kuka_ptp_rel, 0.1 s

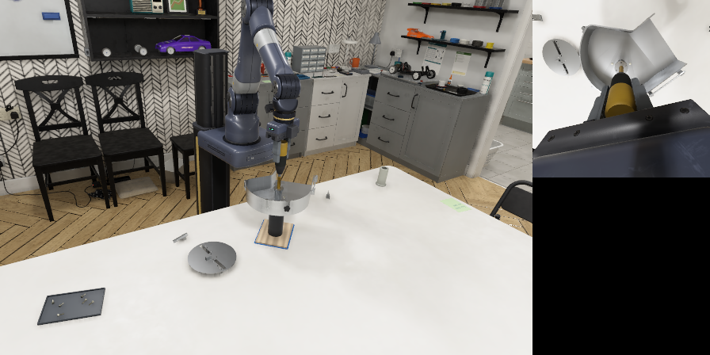R joints 21 26 93 0 61 -29, 444 -145 306, 0 0 -100, -14 99 0, 36. Torso joints 585. Base. Camera 1180 -896 776, -65 61 -46, 66 75 5

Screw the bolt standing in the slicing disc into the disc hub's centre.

PTP_REL {A1 -0.06, A2 0.03, A3 0.04, A4 0.00, A5 -0.06, A6 0.07}
GRIP(0.0)
